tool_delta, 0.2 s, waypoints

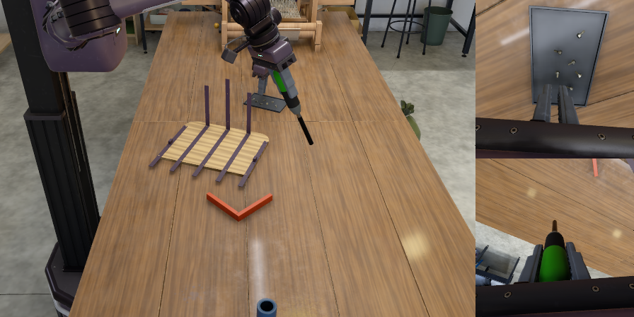R 113 510 1011, 42 91 0, -46 21 86, 30. L 92 852 1684, -9 100 4, -47 0 -88, 9. Base. Camera 1655, 0 57 82, 100 0 0

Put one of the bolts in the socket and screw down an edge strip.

R500500499500500500470 L505501508500500500501 B500500500
